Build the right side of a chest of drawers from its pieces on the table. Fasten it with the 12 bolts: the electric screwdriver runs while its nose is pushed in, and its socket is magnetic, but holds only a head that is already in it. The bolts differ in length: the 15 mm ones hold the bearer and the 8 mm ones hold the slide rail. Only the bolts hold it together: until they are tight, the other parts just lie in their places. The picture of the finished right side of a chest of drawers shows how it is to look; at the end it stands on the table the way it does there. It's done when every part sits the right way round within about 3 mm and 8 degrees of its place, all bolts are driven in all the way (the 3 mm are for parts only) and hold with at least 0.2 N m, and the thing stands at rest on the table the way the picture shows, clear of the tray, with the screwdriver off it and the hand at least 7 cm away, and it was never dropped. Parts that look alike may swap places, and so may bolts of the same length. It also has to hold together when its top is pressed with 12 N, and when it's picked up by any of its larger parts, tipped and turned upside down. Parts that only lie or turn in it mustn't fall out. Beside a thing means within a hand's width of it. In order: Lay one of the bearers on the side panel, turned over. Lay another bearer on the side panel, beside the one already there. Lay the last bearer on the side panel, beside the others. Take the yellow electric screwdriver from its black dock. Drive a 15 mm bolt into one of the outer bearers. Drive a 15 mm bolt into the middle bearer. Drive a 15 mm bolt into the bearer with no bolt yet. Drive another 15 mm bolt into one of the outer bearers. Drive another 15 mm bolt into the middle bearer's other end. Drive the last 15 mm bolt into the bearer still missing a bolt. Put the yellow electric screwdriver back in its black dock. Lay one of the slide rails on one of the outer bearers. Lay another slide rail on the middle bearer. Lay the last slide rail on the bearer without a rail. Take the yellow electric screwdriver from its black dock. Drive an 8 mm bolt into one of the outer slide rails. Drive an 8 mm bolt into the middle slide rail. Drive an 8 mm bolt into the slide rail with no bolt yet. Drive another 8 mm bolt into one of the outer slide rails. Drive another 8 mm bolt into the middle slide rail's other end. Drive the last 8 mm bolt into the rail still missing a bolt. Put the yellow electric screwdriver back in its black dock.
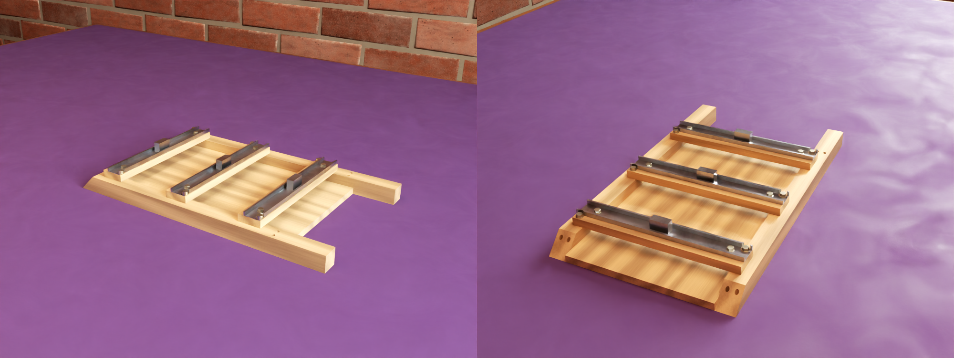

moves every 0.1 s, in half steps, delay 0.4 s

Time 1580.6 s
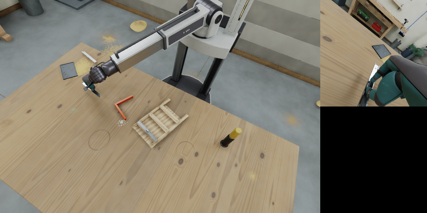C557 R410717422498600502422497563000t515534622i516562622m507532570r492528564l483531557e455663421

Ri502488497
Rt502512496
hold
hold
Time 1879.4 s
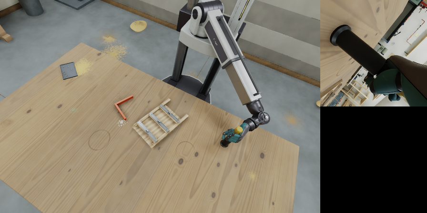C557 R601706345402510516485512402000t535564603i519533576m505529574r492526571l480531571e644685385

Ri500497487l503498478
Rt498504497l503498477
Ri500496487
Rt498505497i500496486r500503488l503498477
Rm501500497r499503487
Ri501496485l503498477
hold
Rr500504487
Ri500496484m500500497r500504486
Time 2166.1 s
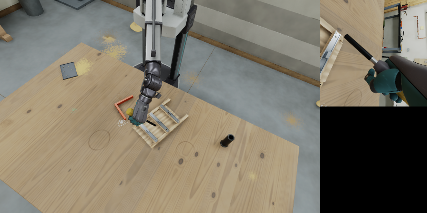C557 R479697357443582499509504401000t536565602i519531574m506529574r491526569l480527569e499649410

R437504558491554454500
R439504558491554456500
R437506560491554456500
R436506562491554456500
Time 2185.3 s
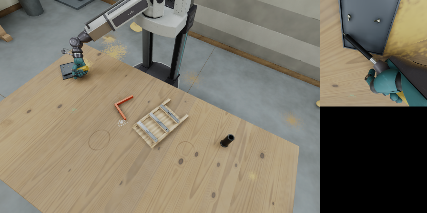C557 R380723445499511401518598510000t535565602i519531574m506529574r491526568l479527568e399681503

hold
Ri501498491m500501500
hold
Rr501503487
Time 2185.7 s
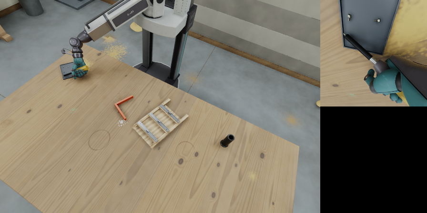C557 R380723445499510401519598510000t536564602i519531574m506529574r492526568l480527568e399681503

hold
R500490500i500499491
R506472502
R508454502
R506444498m500500499r500503486
R502440496
R502438496m500499499
R502452496t498502499r499503486
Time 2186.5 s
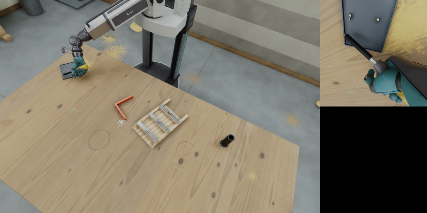C557 R381718445500510401518598510000t536564602i519531573m506529574r492526568l480527568e400677504

R500476498
Rt497503499l503500483
hold
R500500498m500500498
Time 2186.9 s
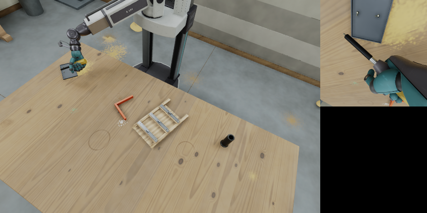C557 R382706445500510401518598510000t536564602i519531573m506529574r492526568l480527568e401667503

hold
Rt497503499i501499491
hold
Rt497504498
Ri502499491
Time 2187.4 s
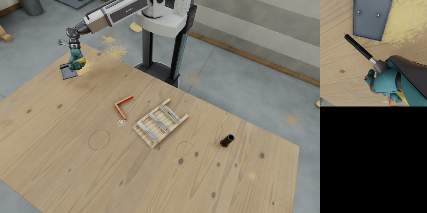C557 R381706445500510400518598510000t535564602i519531573m505529574r491526568l479527568e401666503

hold
Rm500500499
Rt498503498r500503487
Rt499501499
Rt500501499l503500482
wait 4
Rt498501500
hold
Rr501503486
hold
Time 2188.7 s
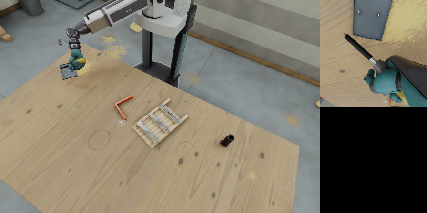C557 R381706445500510400518598510000t536564602i519531574m505529574r492526568l480527568e401666503

hold
hold
Rm499500500
Ri501499491r500503486
hold
Rm501500500r499503486
hold
Rm501500499
Ri500499491
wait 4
Rt498502499
hold
hold
Rt498503499i501499491
hold
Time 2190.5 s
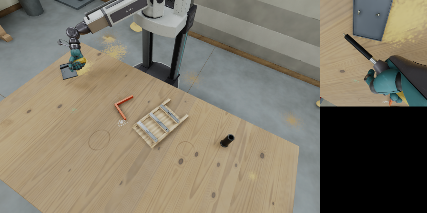C557 R382706445500510400518598510000t535565602i519532573m506529574r491526568l480527568e401666503

Rt497503498
hold
Rt497503498
Rr500503486
hold
Ri502498491
hold
hold
Rt499501500m499499498l503499481
hold
hold
Rt499501500m500500499
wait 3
Rr501503486
Rm501500499
hold
Ri501499491
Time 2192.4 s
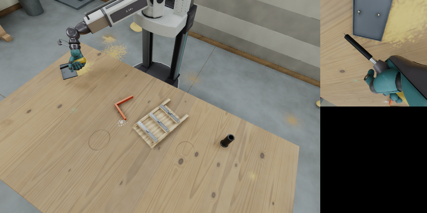C557 R381706445500510400518598510000t536564603i519531574m505528574r492526568l479527568e401666503

Rl504500481
Rr500503486
hold
Rm500501500r499503486
Ri500499491
Rl503499481
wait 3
Rm499500499
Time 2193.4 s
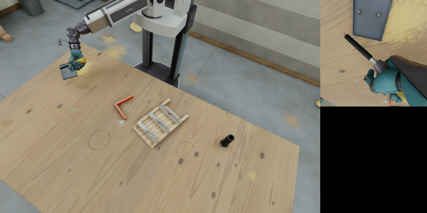C557 R381706445500510400518598510000t536564603i519531573m506529574r491526568l480527568e401666503

hold
hold
Rt498502499
Rm500499499
Ri501499492
hold
Rm501500499
hold
hold
hold
hold
Rr500503486
Rt499501499
Ri502499492
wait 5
Ri501499491
hold
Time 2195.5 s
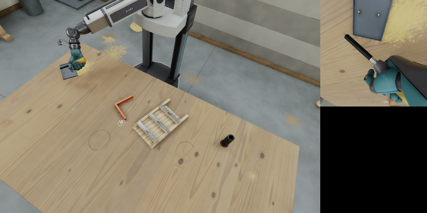C557 R381706445500510400518598510000t536564602i520531574m506529574r492526568l480527568e401666503

Rm499500499
hold
Rr501503486
Ri500499492
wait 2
Rm501501499
Rt498502500r500503486
hold
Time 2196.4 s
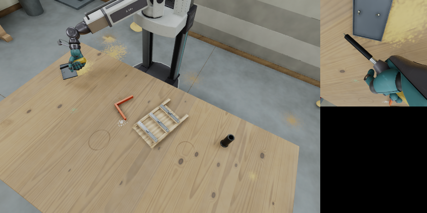C557 R381706445500510400518598510000t536564602i519531573m505529574r492526568l480527568e401666503

Rl503499482
Rr499503486
hold
hold
Rm500499500
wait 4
Ri501499491m500500499
hold
hold
hold
Rl503500481
Rr500503486
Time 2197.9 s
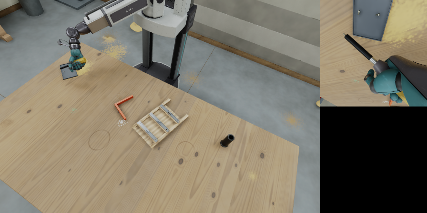C557 R381706445500510400518598510000t536564603i519531573m506529574r491526568l479527568e401666503

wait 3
Ri502499492m499500498
Rl504500481
hold
hold
Rr501503486
Rm501500499
Ri501499491l503499481
hold
hold
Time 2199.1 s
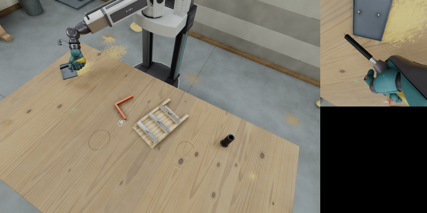C557 R381706445500510400518598510000t536564603i519531574m505529574r492526568l480527568e401666503

Rr500503486
hold
hold
Rr499503486
hold
Ri500499491
Rm500501500
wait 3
Rm500499499
hold
hold
Ri501499492
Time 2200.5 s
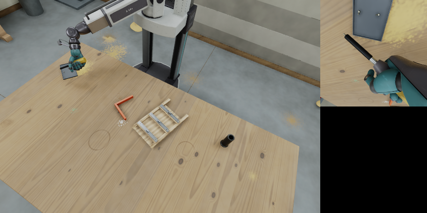C557 R382706445500510400518598510000t536564603i519532573m506529574r491526568l480527568e401666503

Rt498502498
hold
Rt498502499
Rt499501500
hold
R511496489506492508500
R529492474513480521500r500503486
R546488461520470533500
R555486455522464541500
R561486452523460543500
R565488452523458545500i502499491
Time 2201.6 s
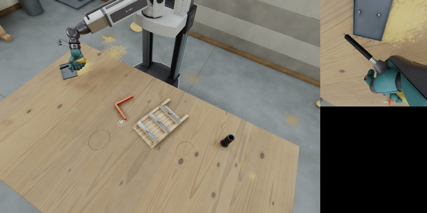C557 R383705443504512401514598513000t536564602i519531574m506529574r491526568l480527568e403664500

R567486448523456545500
R565482448523454545500
R565480446521452545500
R567484444519452545500m499500499
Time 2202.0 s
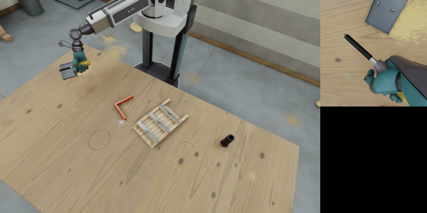C557 R396703434524531408479594526000t536564602i519531574m506529574r492526568l480527568e414657488

R567486444519452545500r501503487
R567488448519452543500i501499491
R567488450519452543500m500500499
R569488450517452543500
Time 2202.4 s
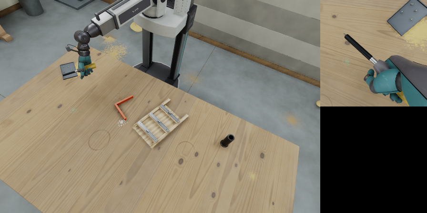C557 R411701424538554425441577526000t536564602i519531574m506529574r492526568l480527568e429650473

R569488448517452543500
R569488444517450543500m501500499r500503486
R569486444517450543500i500499491
R567486448517450543500
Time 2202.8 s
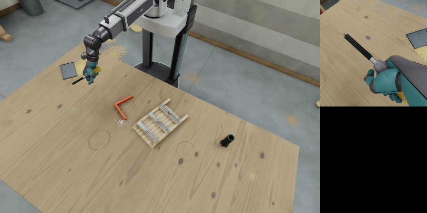C557 R425699414540576448414550508000t536564602i519531573m505529574r492526568l480527568e445646460

R567488450515450543500r499503486
R569488450515450543500
R571490452515450543500t498502499
R573494454515450543500
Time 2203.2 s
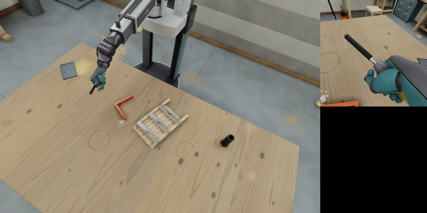C557 R440698403527592471405522478000t536564602i519531573m506529574r492526568l480527568e463645449

R571496456515452543500t497503499i501499492l504500482
R569496456513452543500
R567494452513450543500
R565494452513452543500t497503498
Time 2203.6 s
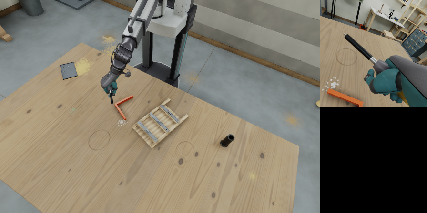C557 R454696393503599489416496445000t536564602i519531573m506529574r492526568l480527568e480646441

R567494452513452545500l503500482
R569494454511452545500t497504498r500503487
R570496458511452545500
R568496460511454545500
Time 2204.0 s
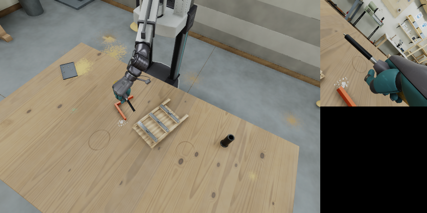C557 R468695384474596495445481419000t535564603i519531573m506529574r492526568l480527568e496649435

R568496460511454547500
R568494460509454548500
R568494458507454548500t497504498m499500500
R566496458507454548500i502499492
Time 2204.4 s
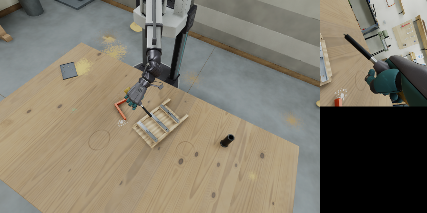C557 R482694374445583489484477404000t535565602i519531573m506529574r492526568l480527568e511654431

R564498460507454548500
R564498460505456550500t498504497
R560500462503458550500t498503498l503500483
R558500464503458548500t499501499m501500500
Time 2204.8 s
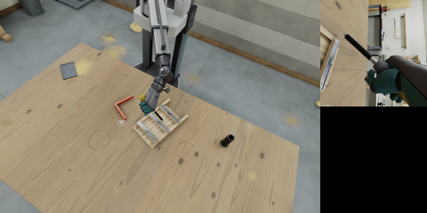C557 R496692364425559472524485404000t534565602i519531574m505529574r492526568l480527568e522660429

R539500476502470534500
R515500489501486514500t499500500
Rt499501500
hold
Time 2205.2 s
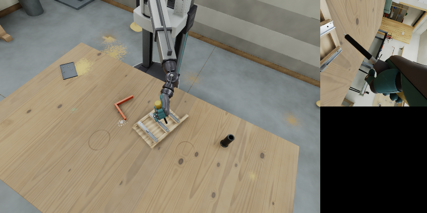C557 R510691355420531449555504417000t535565602i519532574m505529574r492526568l480527568e529666427

Rm500500499
hold
hold
hold
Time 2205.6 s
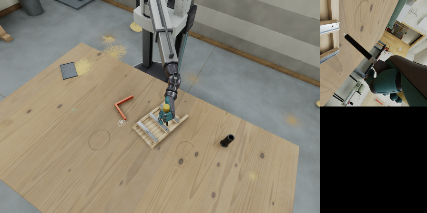C557 R514691352422522441562511423000t536564602i519531574m506529574r492526568l480527568e530667426

R498500500500498498500
R510506493500492508500
R523512485501484520500
R525524482501484520500i501499491
R515532489501488512500
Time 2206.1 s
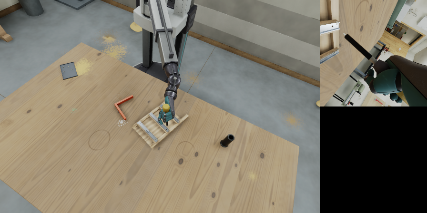C557 R514691352423522440563511423000t536564603i519531574m506529574r492526568l480527568e529667427

R506524498500494506500
R500508500
hold
hold
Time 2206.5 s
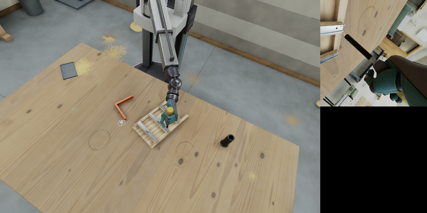C557 R518695349427513433568519429000t536564603i519531573m506529574r492526568l480527568e531673425

Ri500499492
hold
hold
Rr500502487
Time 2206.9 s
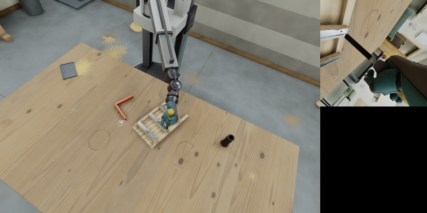C557 R519697349427512432568520430000t536564603i519531573m506529574r492526568l480527568e531675425

Rm499500499l503500484
Rt498502499
hold
Rt498503499i501499492
hold
Rt497503498m501500499
Rt498502499
Rt499501499r499502487
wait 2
Ri502499492r500502487
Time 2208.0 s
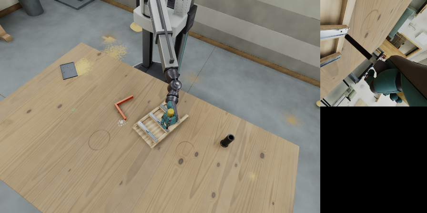C557 R519697349427512432568520430000t535565602i519531573m505529574r492526568l480527568e531674425

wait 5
Ri501499492
hold
hold
hold
